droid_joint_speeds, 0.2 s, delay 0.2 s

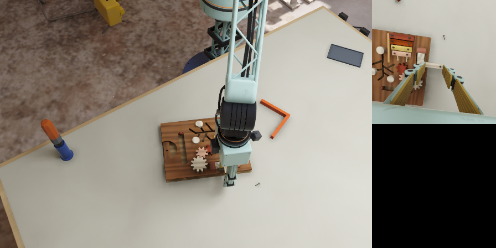R joints 38 67 77 0 36 -103, 762 -576 79, 1 -1 -100, 90 -43 2, 61. Torso joints 295. Base. Camera 1098 -936 1103, -47 29 -83, 54 84 -1

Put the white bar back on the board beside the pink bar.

[0.04, -0.13, 0.40, 0.00, -0.27, -0.04, 0.71, 0.000, 0.000, 0.000, 0.00]
